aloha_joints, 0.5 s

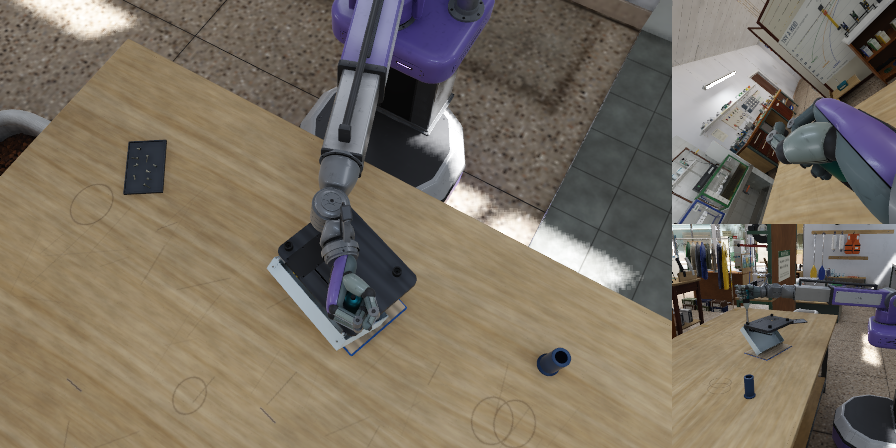R joints -20 95 173 84 -25 8, 801 406 357, 14 99 2, 99 -14 1, 0, tips 37 65 102, 19 32 74, 5 29 74, -8 25 70, -21 28 72. Torso joints 545. Base. Camera 1023 477 1300, -33 -22 -92, -53 85 -2
[-0.347, 1.652, 0.173, 1.459, -0.443, 0.145, 0.00, 0.037, 0.065, 0.102, 0.019, 0.032, 0.074, 0.005, 0.029, 0.074, -0.008, 0.025, 0.070, -0.021, 0.028, 0.072, 0.545, 0.000, 0.000, 0.000]

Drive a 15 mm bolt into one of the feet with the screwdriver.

[-0.345, 1.648, 0.173, 1.458, -0.445, 0.141, 0.00, 0.034, 0.068, 0.101, 0.019, 0.031, 0.073, 0.006, 0.028, 0.072, -0.008, 0.028, 0.052, -0.017, 0.026, 0.048, 0.545, 0.000, 0.000, 0.000]
